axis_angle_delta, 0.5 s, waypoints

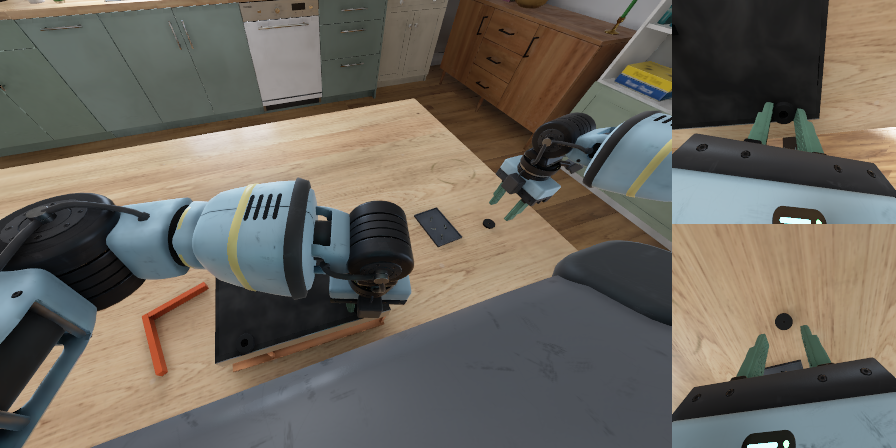R 437 -559 72, 0 0 -100, -100 0 0, 46. L 307 -115 111, 0 -1 -100, -34 -94 1, 31. Base. Head -18 53. Camera 182 -23 547, 57 -19 -80, -32 -95 0

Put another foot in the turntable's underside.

left position: 0.0 0.0 -0.5; rotation: 0.91 0.22 -0.36 0.4; gripper: 2.8
head: 0.2 0.0
